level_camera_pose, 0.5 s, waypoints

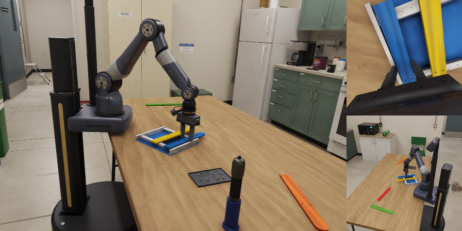R 86 484 1184, -1 100 0, -73 -1 69, 42. Base. Camera 522, 1 30 95, 100 -4 0
R521621546499600500427499569042 B500500500

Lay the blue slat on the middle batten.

R521619546
